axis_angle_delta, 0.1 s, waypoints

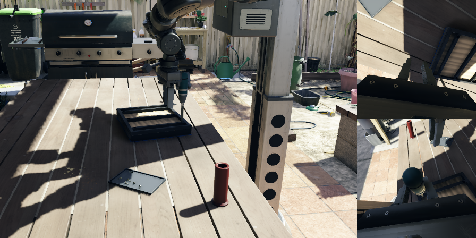R 296 107 198, -8 77 -64, 99 10 1, 36. L 367 280 181, 0 0 -100, 25 -97 0, 28. Base. Camera 453 1439 543, -10 -93 -34, -99 10 2

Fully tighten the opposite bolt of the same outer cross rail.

right position: 0.0 0.0 0.6; rotation: -0.84 0.54 0.03 0.3; gripper: 0.0
left position: 0.0 0.0 0.0; rotation: 0.17 -0.85 -0.49 0.8
base: 0.0 0.0 0.0
